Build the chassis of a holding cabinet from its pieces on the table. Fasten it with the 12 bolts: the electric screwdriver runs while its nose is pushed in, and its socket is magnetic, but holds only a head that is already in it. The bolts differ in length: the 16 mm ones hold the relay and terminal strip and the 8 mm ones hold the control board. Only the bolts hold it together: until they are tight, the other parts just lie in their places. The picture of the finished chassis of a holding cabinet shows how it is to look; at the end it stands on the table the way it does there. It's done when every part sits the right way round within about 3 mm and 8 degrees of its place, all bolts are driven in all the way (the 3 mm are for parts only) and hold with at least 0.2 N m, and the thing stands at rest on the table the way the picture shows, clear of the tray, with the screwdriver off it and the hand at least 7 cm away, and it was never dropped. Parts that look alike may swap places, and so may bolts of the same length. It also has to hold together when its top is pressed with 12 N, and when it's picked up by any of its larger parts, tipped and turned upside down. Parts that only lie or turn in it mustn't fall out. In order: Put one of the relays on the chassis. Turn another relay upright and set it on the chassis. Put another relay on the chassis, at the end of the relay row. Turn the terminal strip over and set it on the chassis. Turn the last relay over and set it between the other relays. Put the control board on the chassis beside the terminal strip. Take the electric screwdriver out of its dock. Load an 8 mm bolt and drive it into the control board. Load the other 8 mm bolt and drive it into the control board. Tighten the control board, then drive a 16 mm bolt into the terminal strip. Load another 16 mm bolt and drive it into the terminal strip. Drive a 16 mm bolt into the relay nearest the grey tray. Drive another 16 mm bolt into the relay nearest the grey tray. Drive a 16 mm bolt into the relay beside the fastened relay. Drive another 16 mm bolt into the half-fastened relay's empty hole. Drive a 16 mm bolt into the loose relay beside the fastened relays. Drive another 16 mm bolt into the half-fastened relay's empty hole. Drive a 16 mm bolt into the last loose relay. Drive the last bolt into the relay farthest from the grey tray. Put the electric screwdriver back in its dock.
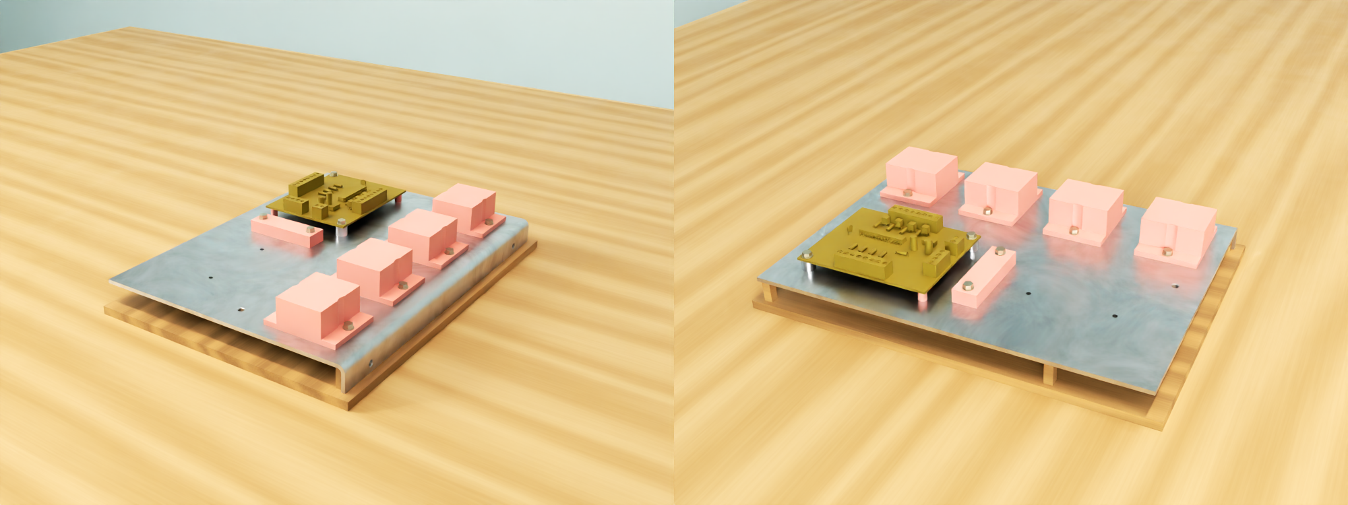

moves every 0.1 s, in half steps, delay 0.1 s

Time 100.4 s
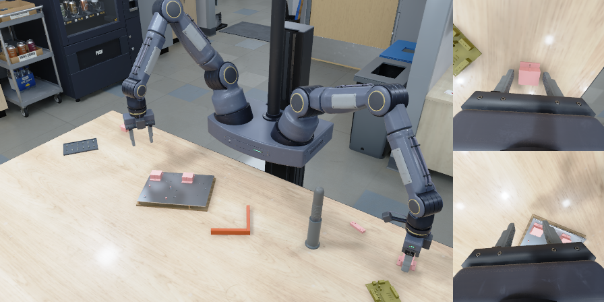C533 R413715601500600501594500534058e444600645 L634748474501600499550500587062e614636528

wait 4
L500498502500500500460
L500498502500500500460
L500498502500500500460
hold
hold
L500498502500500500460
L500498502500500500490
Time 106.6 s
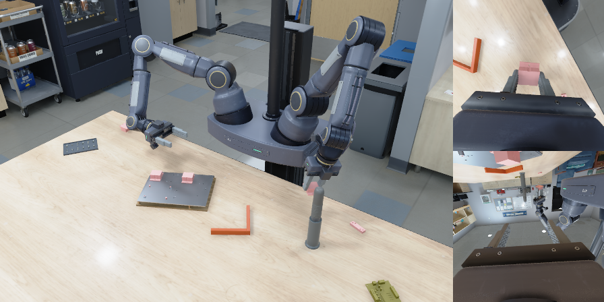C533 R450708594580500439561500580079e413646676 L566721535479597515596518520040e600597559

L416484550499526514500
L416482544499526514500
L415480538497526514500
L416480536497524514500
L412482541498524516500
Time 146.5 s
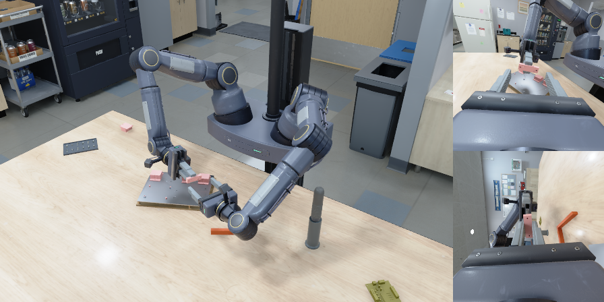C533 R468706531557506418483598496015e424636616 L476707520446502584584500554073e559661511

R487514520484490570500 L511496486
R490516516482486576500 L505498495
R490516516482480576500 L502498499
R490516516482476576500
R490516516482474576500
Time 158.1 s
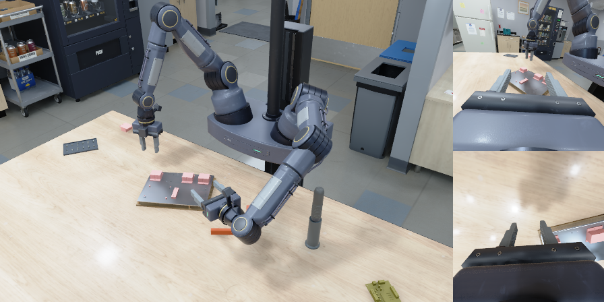C533 R416732616500600498594499467052e444602635 L478706517446502584584500554073e559662510

R454500590502510500504
R454498592500508500500
R455494588500508500503
R456496584502510500500
R453498588502510500504
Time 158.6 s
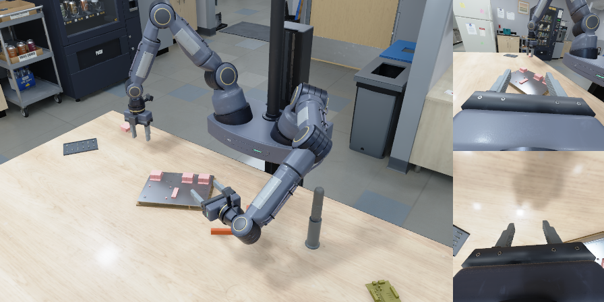C533 R403731640500600499591499459059e438603649 L478706517446502584584500554073e559662510

R452498590502508500500
R452498591500508500504
R454498590500510500500
R452496590502510500504
R453498588502508500500
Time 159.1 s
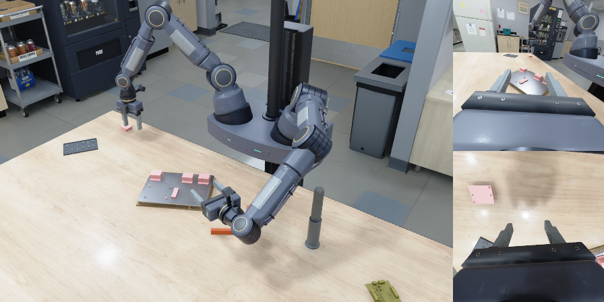C533 R389731665501600500587499451071e434607660 L477706517446502584584500554073e559662510

R457504589502508500500
R461512579500508502500
R461514569500508502504
R472518551
R484520535502504500500
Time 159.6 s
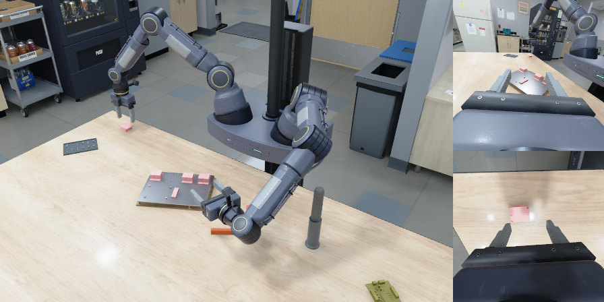C533 R378734685501600500583499444075e427616669 L477706517446502584584500554073e559662510

R491518521
R498512510
R501506502
R502502500
hold
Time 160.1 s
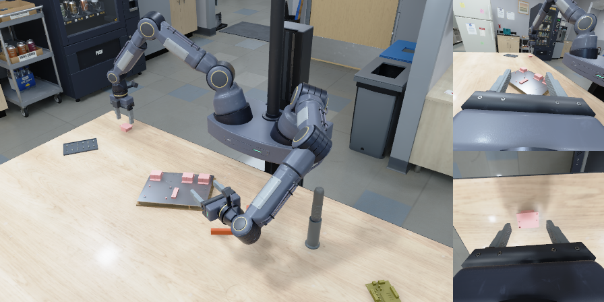C533 R376738689501600501582500443075e424621671 L477706517446502584584500554073e559662510

hold
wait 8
R501504502
R503510503
R504518501
R502524500
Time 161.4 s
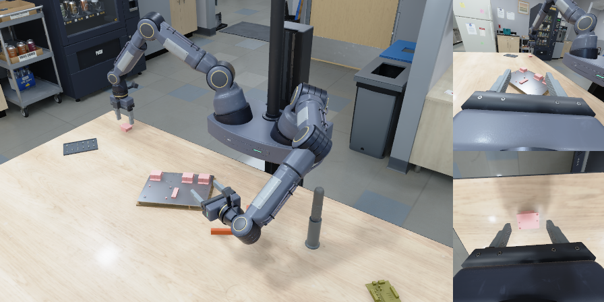C533 R376739689501600501582500443075e424621671 L477706517446502584584500554073e559662510

R502528500e484520496
R502528500
R502520499
R502512500
hold
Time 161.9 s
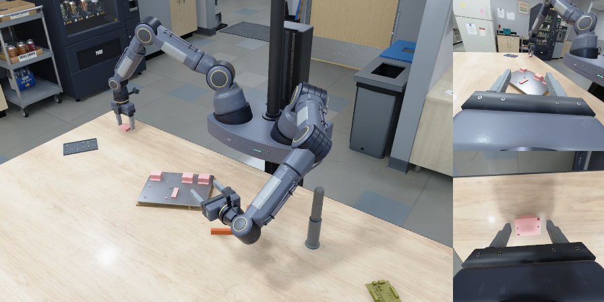C533 R376747689501600501582500443075e420626671 L477706517446502584584500554073e559662510

hold
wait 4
R502498500500500500460
R502498500500500500460
R502498500500500500460
R502498500500500502460
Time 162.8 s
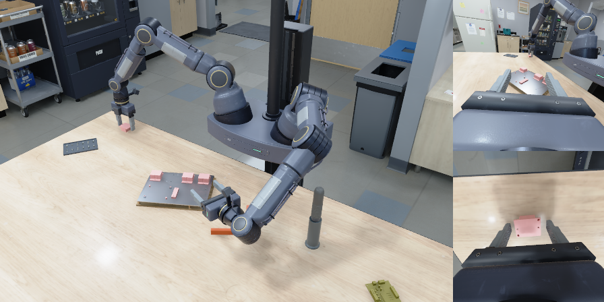C533 R376747689501600501582500443068e420627671 L477706517446502584584500554073e559662510

R502498500500500502460
R502498500500500500490
R502498500500500500490
R502498500500500500490
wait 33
L501498502500500500503
R502492500 L501498504503500495500
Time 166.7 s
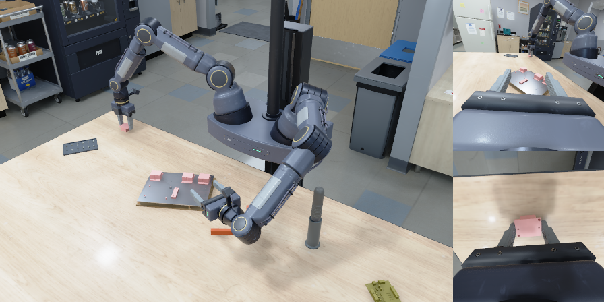C533 R376747689500600501582500443052e420626671 L477706517446502584584500554073e559662510

R500484500 L503498507509500486496
R501472496498502500500 L501498513519500472500
R506462491497504497500 L500498518526500457489
R515456479495508495500 L498498524536500443500
R525458465492514492500 L499500529542500434487
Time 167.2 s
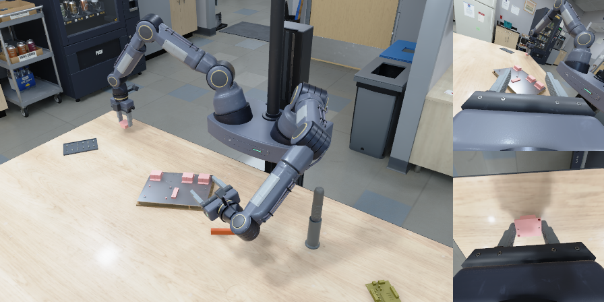C533 R376741688502600499581498441052e422623671 L477706520446502584580468551066e558660511

R537466449488522489500 L501500533545500428500
R548474435483528484500 L500498537548500425500
R553478422480532481500 L500498537548500425500
R555478414480534479500 L498496534545500428500
R558480411481534477500 L494496536537500439500
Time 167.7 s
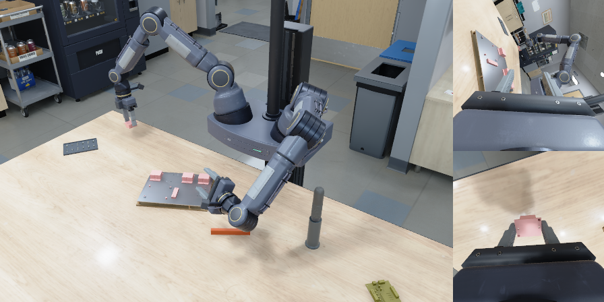C533 R388733671513598483563479425052e427615668 L476706530447501585534409522061e554652513

R561482407481534475500 L489498537530500451503
R559480405482534473500 L486500536520500466500
R557480404482534471500 L486500532513500480500
R557480406483534469500 L490500524506500491500
R560480409484532470500 L496500516503500497496
